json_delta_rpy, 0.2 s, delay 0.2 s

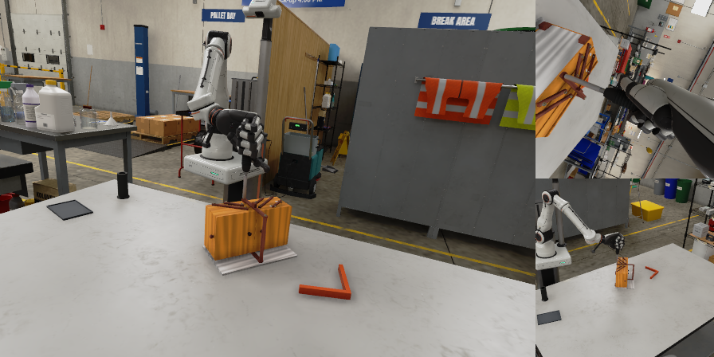R 519 537 301, 68 64 -36, -69 73 0, 0, tips 91 136 113, 31 50 89, 8 51 78, -18 52 67, -42 62 70. Base. Camera 1173 1024 503, -81 -51 -30, -56 82 10

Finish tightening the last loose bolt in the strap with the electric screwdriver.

{"arm": {"position": {"x": 0.0, "y": 0.3, "z": -2.7}}}
